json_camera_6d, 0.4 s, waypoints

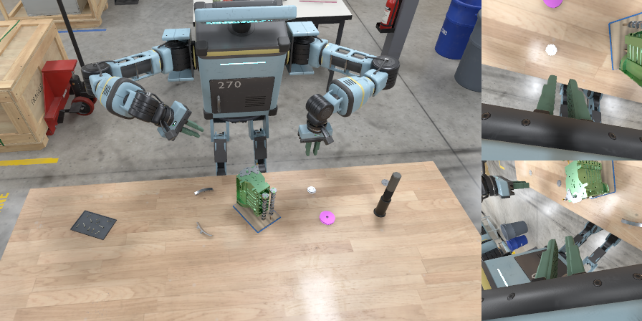R -141 -95 1177, 67 28 69, -56 80 23, 13. L 265 -33 1341, 1 69 73, -99 10 -8, 17. Base. Camera 1191, 0 -69 -72
{"right": {"position": [-0.141, -0.095, 1.177], "rotation": [0.484, 0.538, -0.690, -0.562, 0.795, 0.226], "gripper": 0.013}, "left": {"position": [0.265, -0.033, 1.341], "rotation": [0.128, 0.721, -0.681, -0.992, 0.102, -0.078], "gripper": 0.017}, "base": [0.000, 0.000, 0.000]}

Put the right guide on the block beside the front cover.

{"right": {"position": [-0.142, -0.095, 1.177], "rotation": [0.484, 0.537, -0.691, -0.561, 0.797, 0.226], "gripper": 0.013}, "left": {"position": [0.264, -0.033, 1.341], "rotation": [0.128, 0.721, -0.681, -0.992, 0.103, -0.077], "gripper": 0.017}, "base": [0.000, 0.019, 0.000]}
